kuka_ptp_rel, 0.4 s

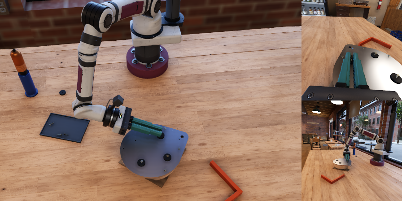R joints 35 61 97 36 97 -8, 395 -13 86, 25 92 -30, 96 -27 -2, 6. Camera 985 -111 954, -64 8 -77, 12 99 0

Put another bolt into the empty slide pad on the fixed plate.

PTP_REL {A1 0.00, A2 -1.54, A3 0.78, A4 -0.29, A5 0.42, A6 0.52}
GRIP(6.8)
